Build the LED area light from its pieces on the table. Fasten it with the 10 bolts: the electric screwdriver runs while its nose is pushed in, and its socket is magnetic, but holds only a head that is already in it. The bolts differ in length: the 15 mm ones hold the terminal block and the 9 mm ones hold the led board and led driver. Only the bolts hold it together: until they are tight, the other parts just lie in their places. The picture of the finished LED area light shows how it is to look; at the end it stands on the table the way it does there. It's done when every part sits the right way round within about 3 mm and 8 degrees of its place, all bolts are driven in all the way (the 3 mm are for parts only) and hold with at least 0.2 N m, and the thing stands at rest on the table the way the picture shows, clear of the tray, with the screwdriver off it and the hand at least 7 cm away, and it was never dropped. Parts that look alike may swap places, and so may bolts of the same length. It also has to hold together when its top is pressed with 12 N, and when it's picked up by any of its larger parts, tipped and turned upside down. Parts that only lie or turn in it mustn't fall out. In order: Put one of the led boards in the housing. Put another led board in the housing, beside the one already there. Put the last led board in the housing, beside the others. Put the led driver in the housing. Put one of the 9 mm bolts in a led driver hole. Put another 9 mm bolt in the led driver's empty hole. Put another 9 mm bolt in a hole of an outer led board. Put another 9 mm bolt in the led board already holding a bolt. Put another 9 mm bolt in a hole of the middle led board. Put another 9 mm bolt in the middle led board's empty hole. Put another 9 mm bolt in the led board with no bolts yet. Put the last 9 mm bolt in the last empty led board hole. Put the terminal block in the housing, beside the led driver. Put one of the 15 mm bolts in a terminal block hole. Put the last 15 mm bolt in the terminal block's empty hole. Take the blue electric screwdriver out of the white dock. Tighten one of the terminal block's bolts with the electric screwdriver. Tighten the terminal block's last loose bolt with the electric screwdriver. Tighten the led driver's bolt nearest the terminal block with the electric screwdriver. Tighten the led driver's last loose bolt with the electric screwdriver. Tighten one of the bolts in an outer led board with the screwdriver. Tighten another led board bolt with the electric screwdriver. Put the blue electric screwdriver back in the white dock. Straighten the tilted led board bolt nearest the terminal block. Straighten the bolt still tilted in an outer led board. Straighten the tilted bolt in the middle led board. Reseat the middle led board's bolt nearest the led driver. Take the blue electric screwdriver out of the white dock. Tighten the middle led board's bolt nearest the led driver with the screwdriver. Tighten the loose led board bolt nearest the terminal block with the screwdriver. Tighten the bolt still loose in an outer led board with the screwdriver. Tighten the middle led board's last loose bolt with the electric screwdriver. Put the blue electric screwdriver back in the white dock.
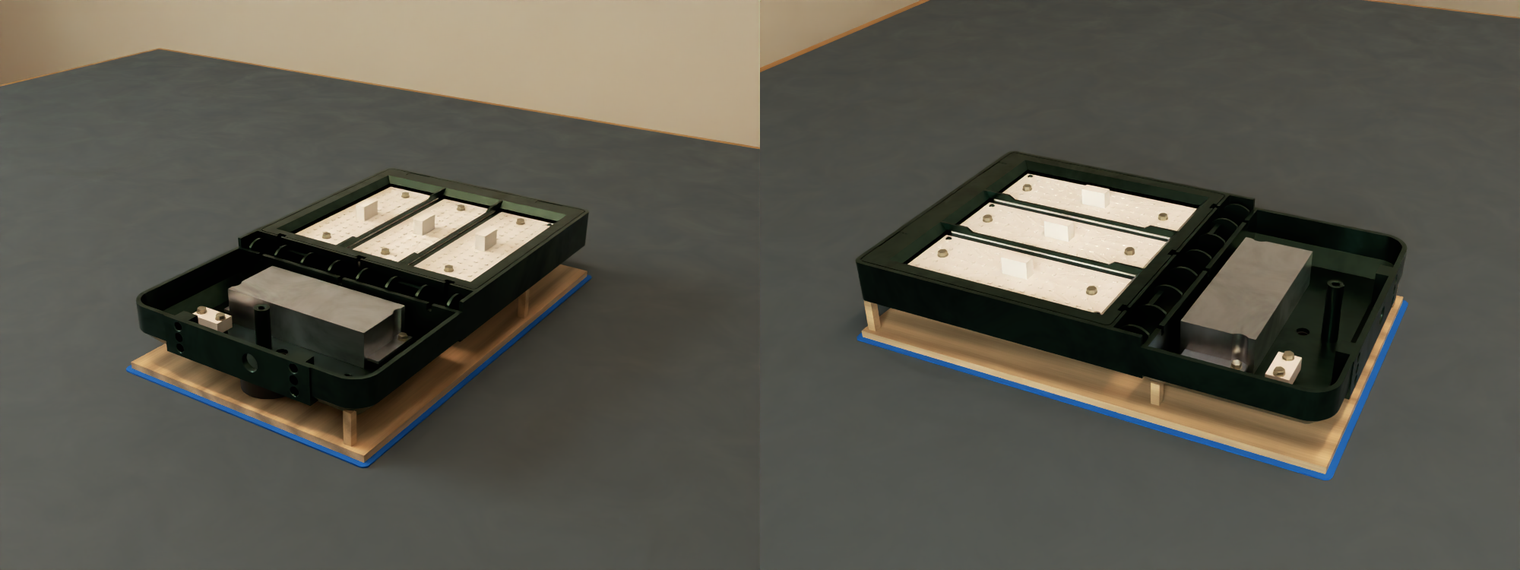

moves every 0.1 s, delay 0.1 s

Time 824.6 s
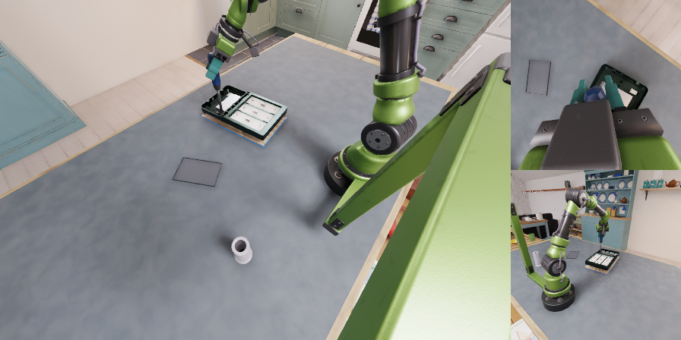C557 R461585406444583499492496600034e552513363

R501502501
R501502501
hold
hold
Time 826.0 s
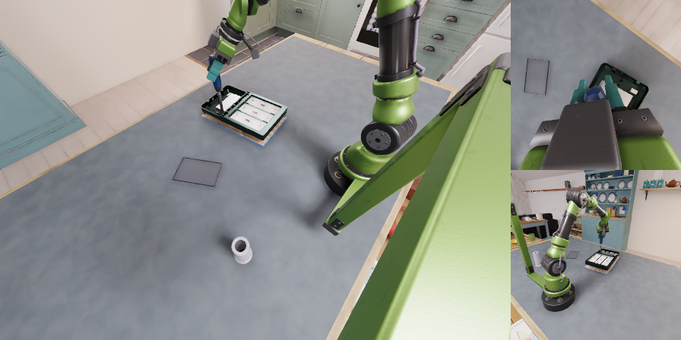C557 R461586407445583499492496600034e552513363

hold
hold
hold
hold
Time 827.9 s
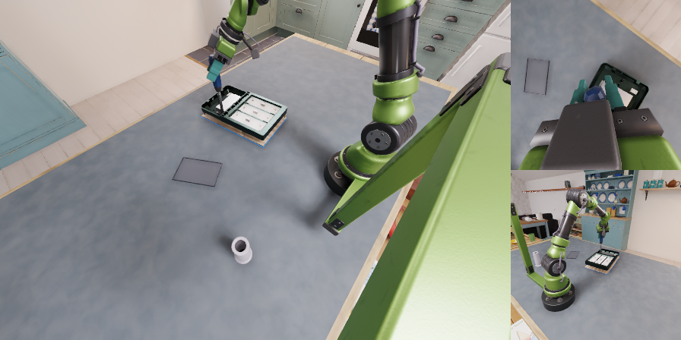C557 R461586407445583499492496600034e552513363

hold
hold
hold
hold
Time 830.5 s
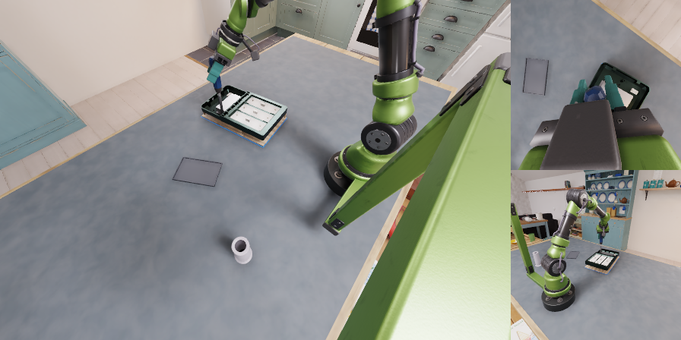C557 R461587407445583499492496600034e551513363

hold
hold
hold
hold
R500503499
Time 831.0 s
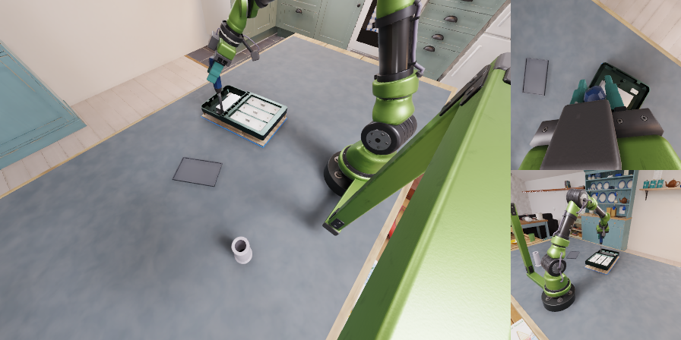C557 R461587407445583499492495600034e551513363

hold
hold
R499503499
hold
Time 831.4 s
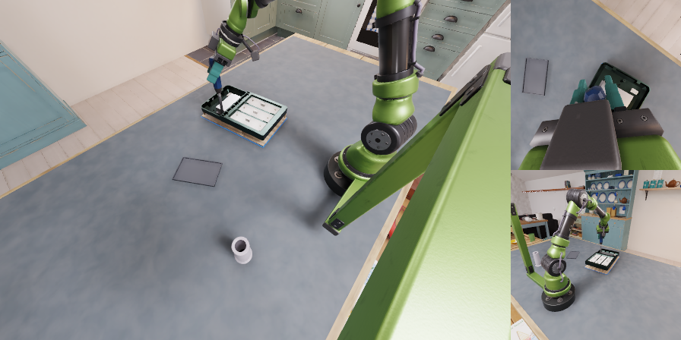C557 R461587407445583499492495600034e551513363

R499504499
hold
hold
R500503499
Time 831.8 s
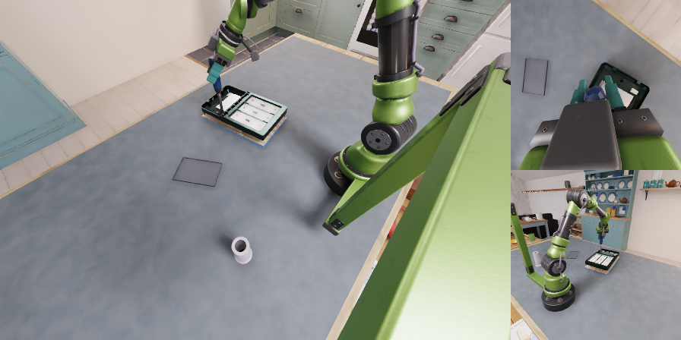C557 R460588407445583500492495600034e551513363

R501504499
hold
hold
hold
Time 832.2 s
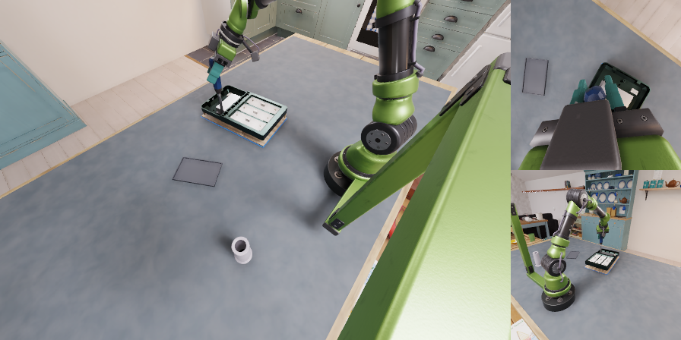C557 R461588406445583499492495600034e551513363

R500503500
hold
hold
hold
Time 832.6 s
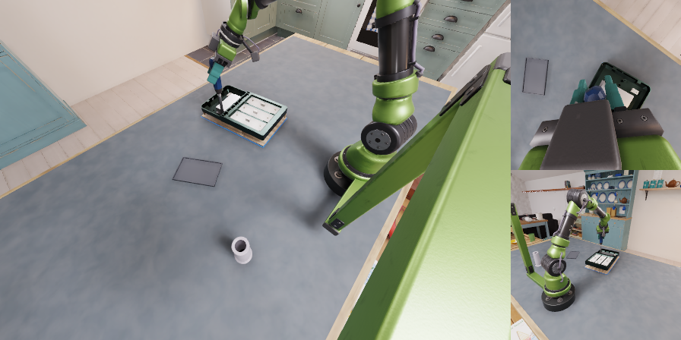C557 R461588406445583499492496600034e551513364

R500504500
hold
hold
R500504499
hold
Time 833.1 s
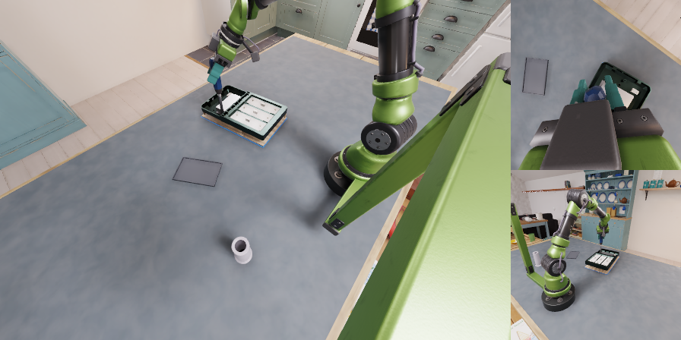C557 R461588407445583499492496600034e551513364

hold
hold
hold
hold
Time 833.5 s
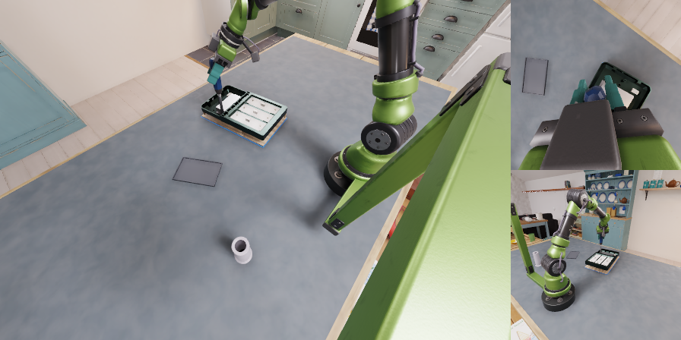C557 R461588406445583499492496600034e551513364

hold
hold
R500503500
hold
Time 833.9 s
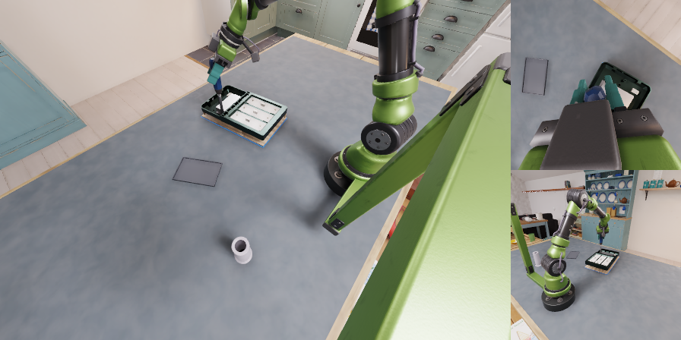C557 R461588406445583499492496600034e551513364

hold
hold
hold
hold
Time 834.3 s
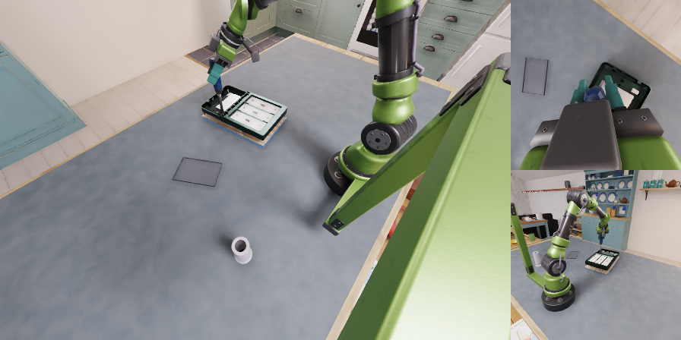C557 R461588406445583499492496600034e551513364

hold
hold
hold
hold
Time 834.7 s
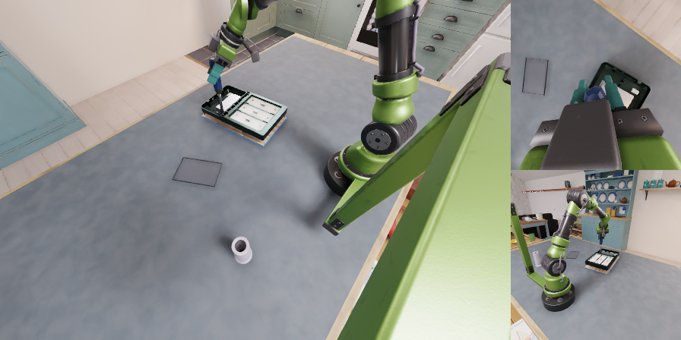C557 R461588406445583499492496600034e551513364

hold
hold
hold
hold
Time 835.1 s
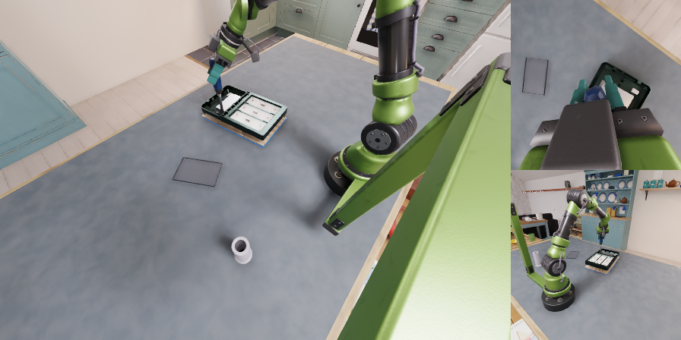C557 R461588406445583499492496600034e551513364

R500504499
hold
hold
R500504499
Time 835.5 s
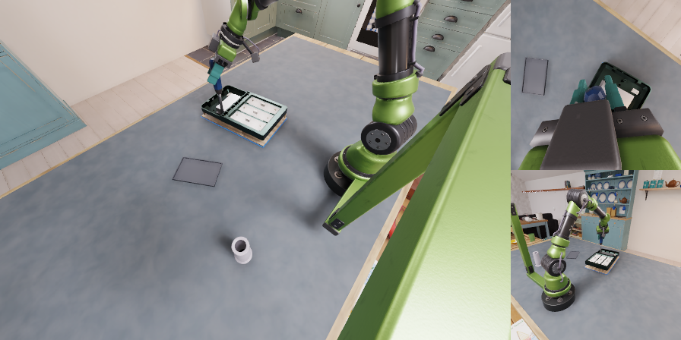C557 R461588406445583499492496600034e551513364

hold
hold
R499504499
hold
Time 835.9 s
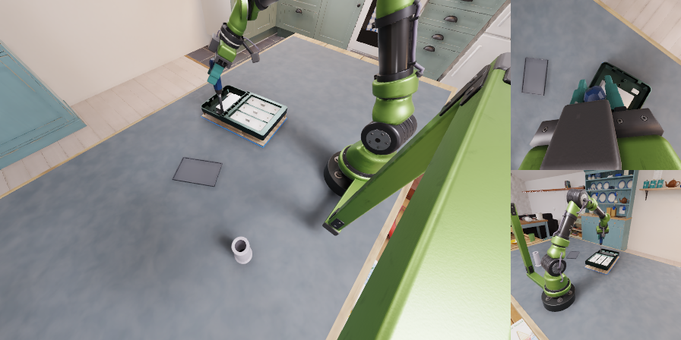C557 R461589406445583499492495600034e551513364

R499504500
hold
hold
R500504499
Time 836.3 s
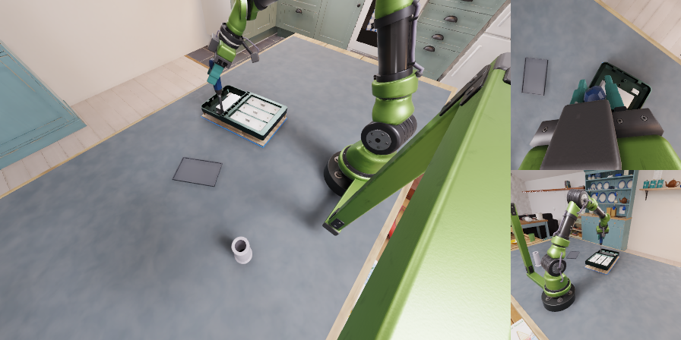C557 R461589406445583499492496600034e551514364

hold
hold
R499504500
R500505500
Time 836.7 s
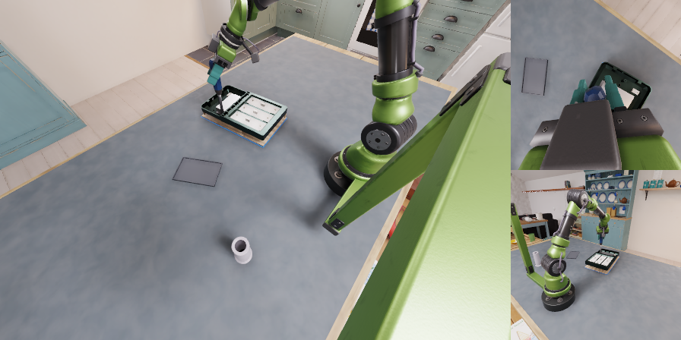C557 R461589406445583499492496600034e551513364

hold
hold
hold
hold
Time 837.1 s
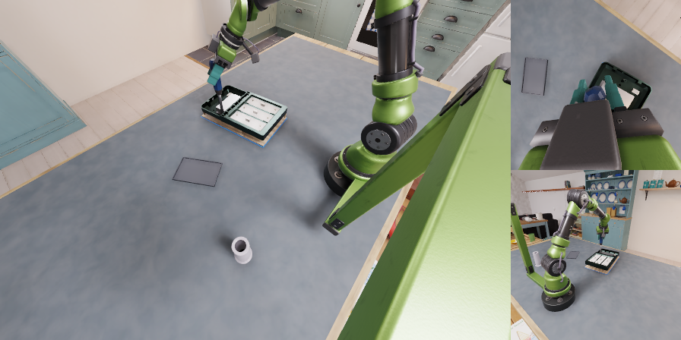C557 R461589406445583499492496600034e551514364

hold
hold
R500504499
R500505499
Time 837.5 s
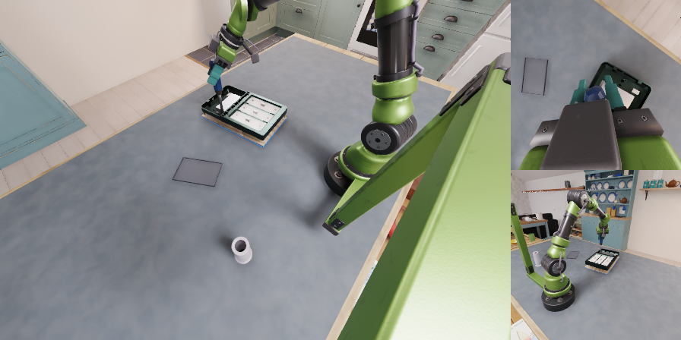C557 R461589406445583499492496600034e551514364

hold
R500504501
hold
hold
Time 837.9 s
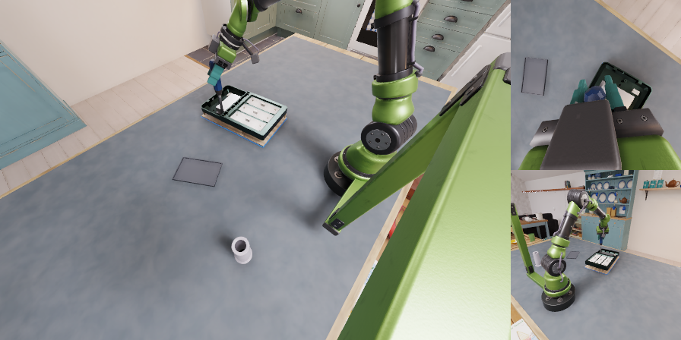C557 R461589406444583499492496600033e551514364

hold
hold
hold
hold
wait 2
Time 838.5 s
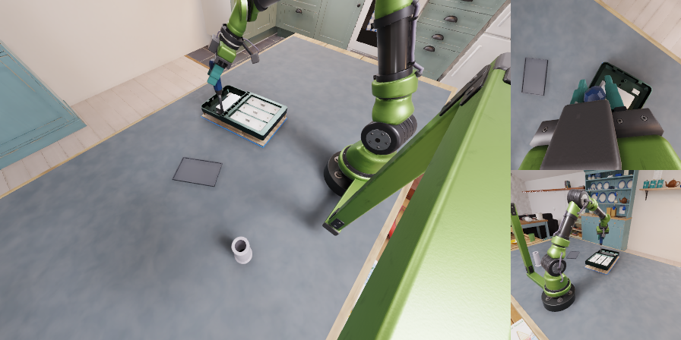C557 R461589406445583499492496600033e551514364

hold
hold
hold
hold
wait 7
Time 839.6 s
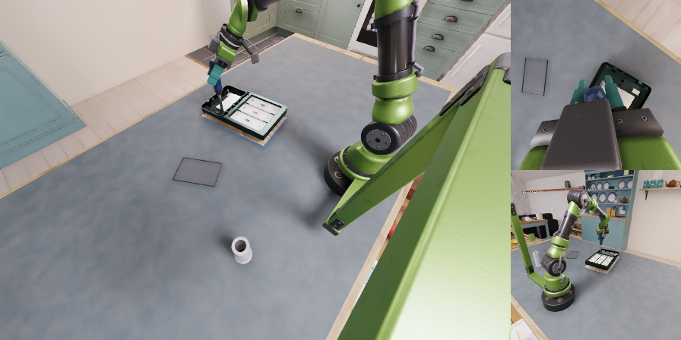C557 R461589406445583499492496600033e551514364

hold
hold
hold
hold
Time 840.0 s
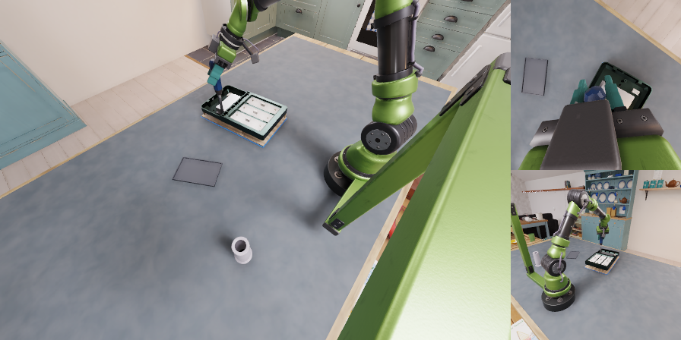C557 R461589406445583499492496600033e551514364

hold
hold
hold
hold
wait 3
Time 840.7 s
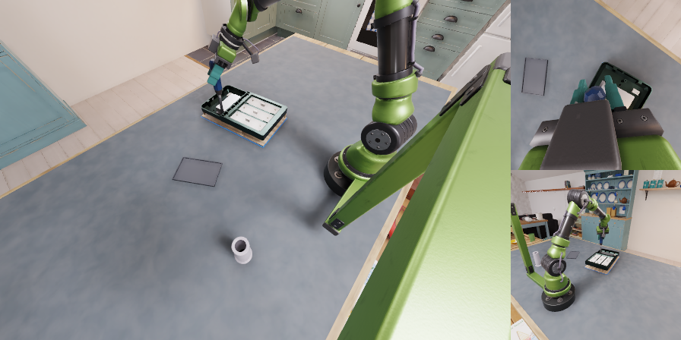C557 R461589406445583499492496600033e551514364

hold
hold
hold
hold
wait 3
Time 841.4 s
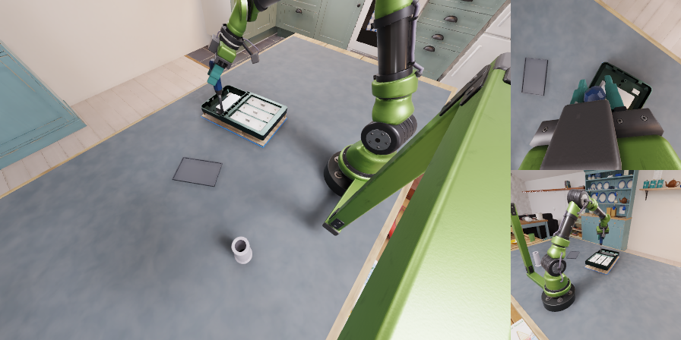C557 R461589406445583499492496600033e551514364

hold
hold
hold
hold
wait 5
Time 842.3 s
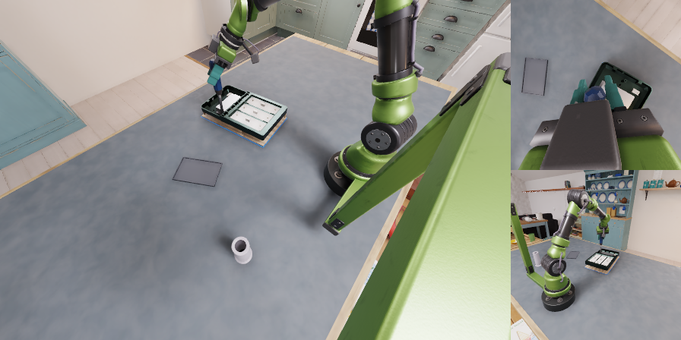C557 R461589406445583499492496600033e551514364

hold
hold
hold
hold
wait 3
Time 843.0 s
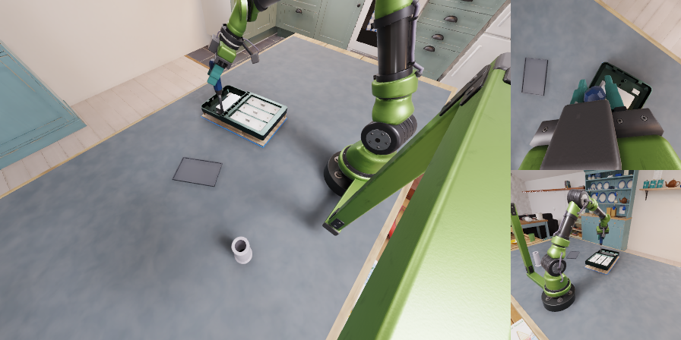C557 R461589406444583499492496600033e551514364

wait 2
R500502500
R500499499
R500494499
R499490498
R498483498
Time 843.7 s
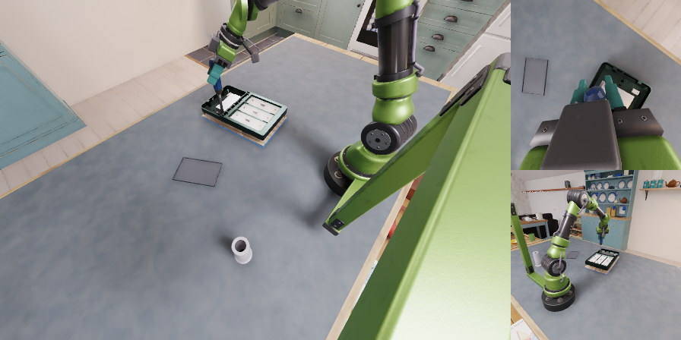C557 R461588406445583499492496600033e551513364

R498478499
R503477499
R513480495500499500500
R524485491
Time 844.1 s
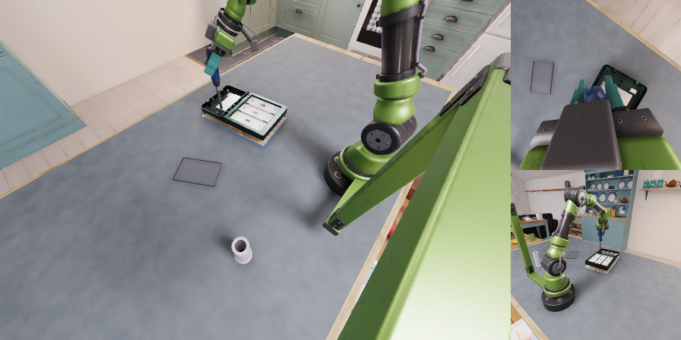C557 R461579405445583499492496600033e552512361

R532491487500499500500
R532496486500499500500
R525501489
R516504493500499499500
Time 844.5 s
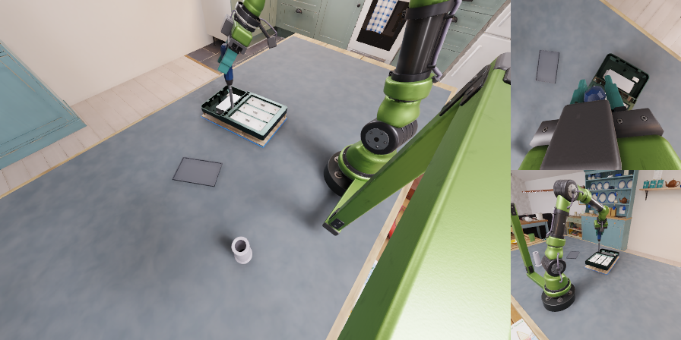C557 R474576400444583498490496599033e561507353

R507503497
hold
hold
hold
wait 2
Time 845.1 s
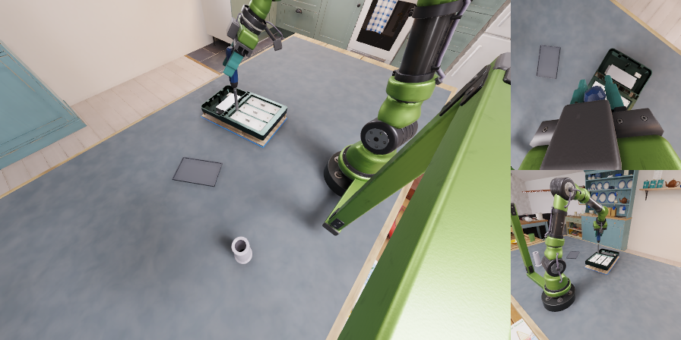C557 R476577398445584498490496599033e564506351

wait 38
R501500500
R500503500
R500505500
R500506499499500501500
R500506499
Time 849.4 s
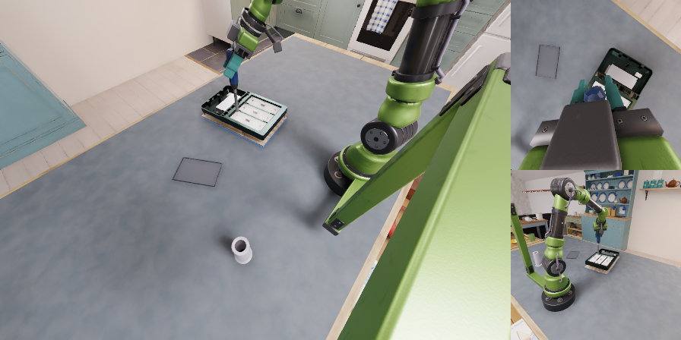C557 R476579398444583497490496599033e563506351

R500506500
R500505500
R500504500
R499503500
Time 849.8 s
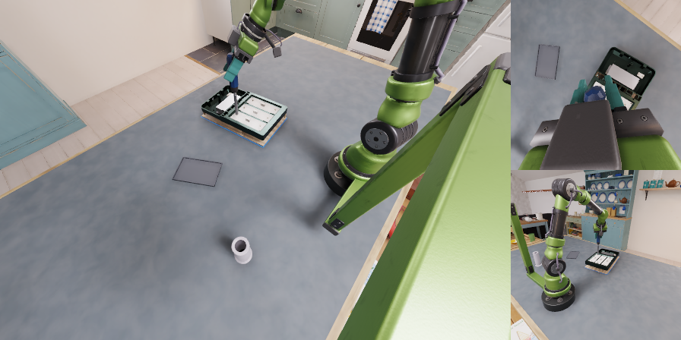C557 R476582398444583497490497599033e563506352

R499502500
R500503500
hold
R500503500
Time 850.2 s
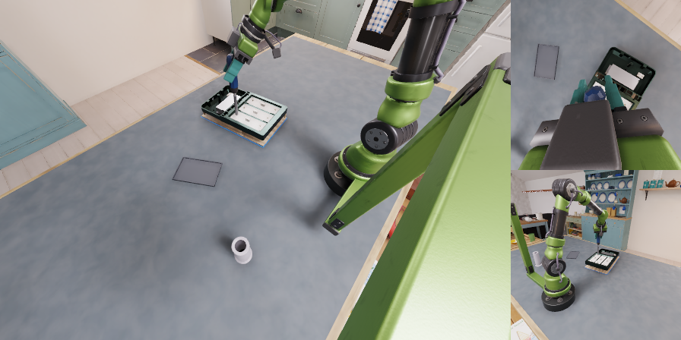C557 R476582398444583497490496599033e563506352

hold
R500503500
hold
R500503500
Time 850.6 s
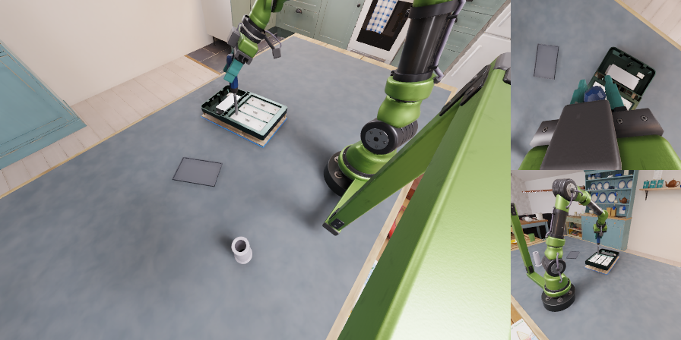C557 R476582399444583497490496599033e563506353

hold
hold
R500503499
hold
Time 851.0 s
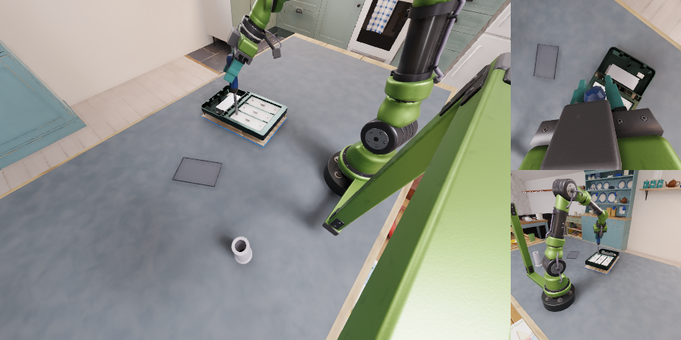C557 R476582399444583497490496599033e563506353

hold
R500504499
hold
hold
R500504500
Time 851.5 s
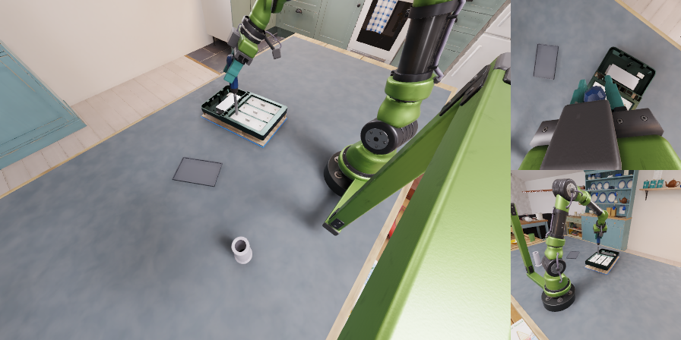C557 R476583398444583498490496599033e563506353

hold
R500503500
hold
hold
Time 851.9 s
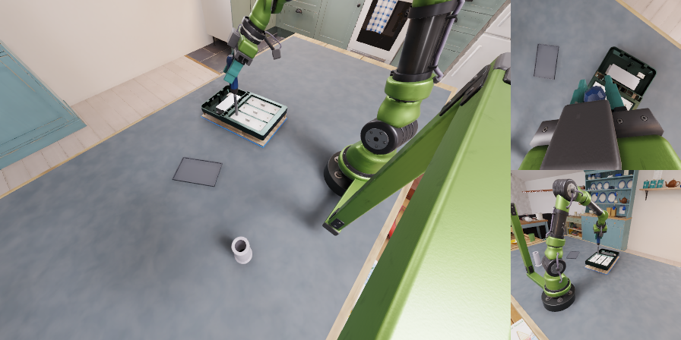C557 R476583398444583497490497599033e563506353

hold
hold
hold
hold
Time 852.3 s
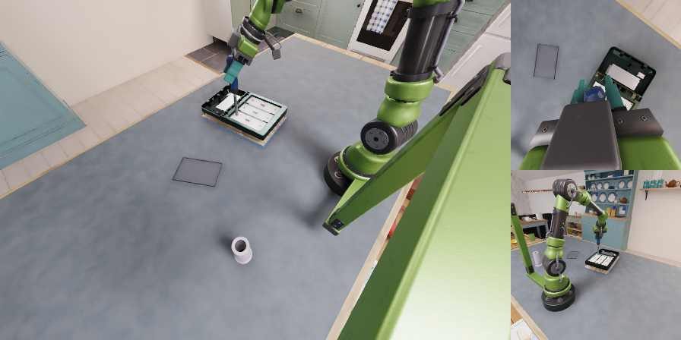C557 R476583398444583497490497599033e563506353

R500504500
hold
hold
hold
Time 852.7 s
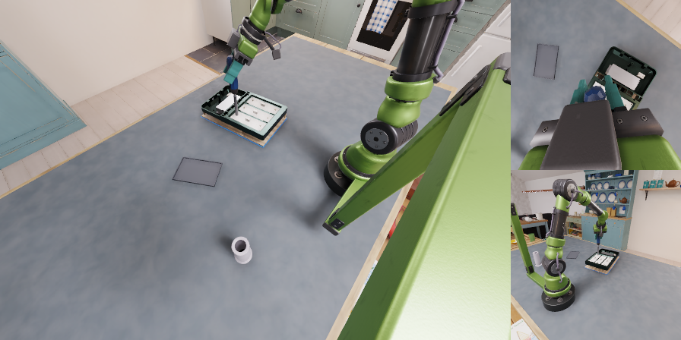C557 R476583398444583497490497599033e562506353

hold
R500504501
hold
hold
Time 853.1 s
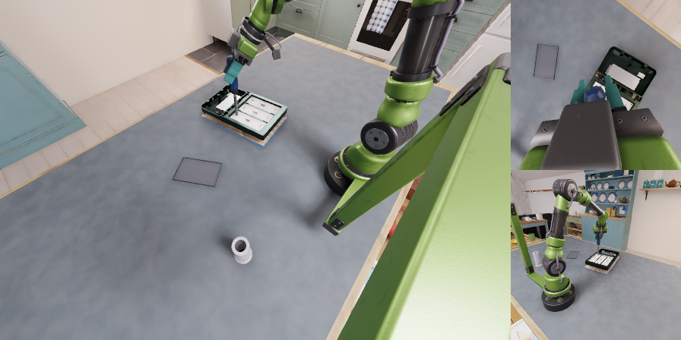C557 R476583399444583497490497599033e562506353

R500504500
hold
R500504500
hold
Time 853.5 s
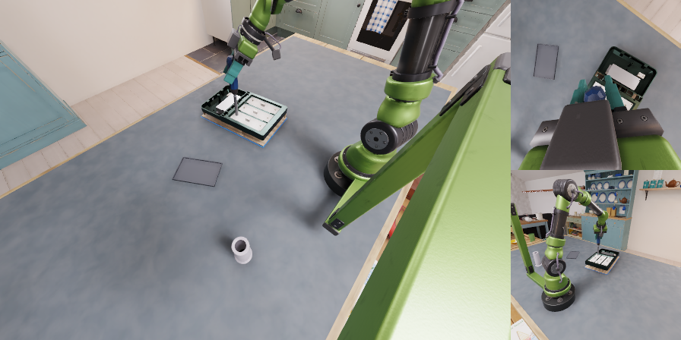C557 R476583398444583497490497599033e562507353

R500505500
hold
hold
hold
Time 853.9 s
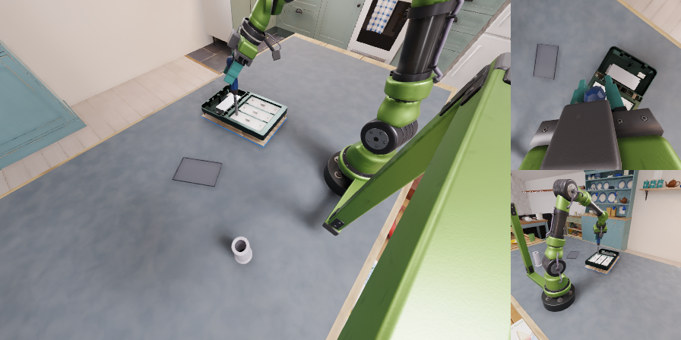C557 R476584398444583497490497599033e562507353

R500505500
hold
hold
R500505499
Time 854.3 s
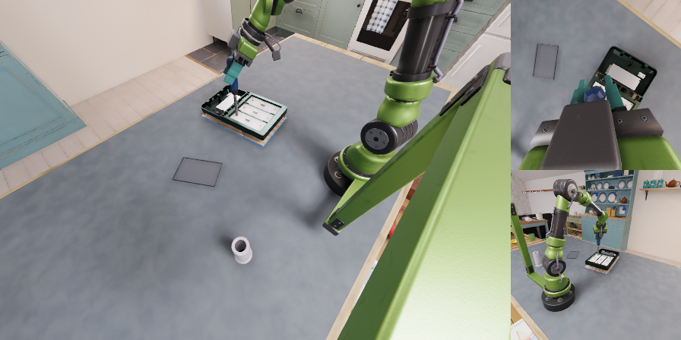C557 R476584398444583497490497599033e562507353

hold
hold
hold
R500504500
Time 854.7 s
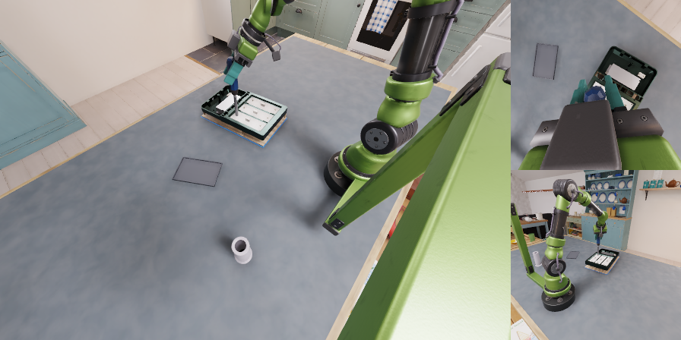C557 R476584398444583497490496599033e562507353

hold
hold
hold
R501505500
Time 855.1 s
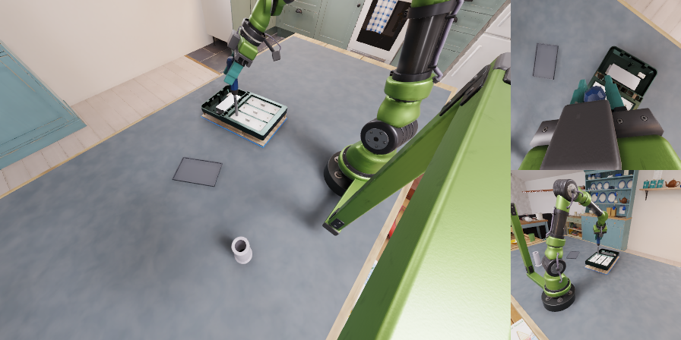C557 R476584398444583497490497599033e562507353

hold
R500504500
hold
hold
